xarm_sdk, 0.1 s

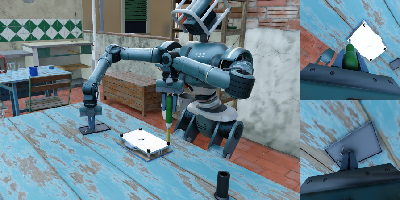R 503 -317 16, 0 0 -100, -88 47 0, 3. L 352 99 200, 1 1 -100, 49 -87 0, 34. Base. Camera 1112 856 567, -62 -72 -30, -76 65 1
right.set_servo_cartesian([503.1, -316.9, 15.7, 180.0, 0.1, -117.8])
right.set_gripper_position(22)
left.set_servo_cartesian([352.4, 99.2, 200.4, 179.9, -0.9, 29.7])
left.set_gripper_position(263)
base.move(0.0, 0.0, 0.0)

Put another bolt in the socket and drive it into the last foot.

right.set_servo_cartesian([503.5, -316.9, 15.7, 179.9, 0.1, -117.8])
right.set_gripper_position(0)
left.set_servo_cartesian([352.4, 100.7, 196.4, 180.0, -0.7, 29.6])
left.set_gripper_position(0)
